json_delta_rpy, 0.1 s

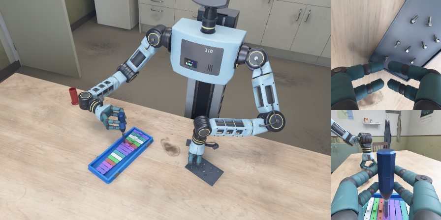R 465 -228 164, 17 98 -6, 99 -17 0, 22, tips 19 -19 130, 19 20 131, -19 20 131, -19 -19 130. L 396 105 9, 2 -7 -100, 96 29 0, 5, tips 19 11 109, 19 -11 109, -19 -11 109, -19 11 109. Base. Camera 1144 276 987, -68 -29 -67, -42 91 3

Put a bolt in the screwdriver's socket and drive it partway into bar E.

{"right": {"position": {"x": 0.1, "y": -0.8, "z": -1.4}, "grip": 0.07}}
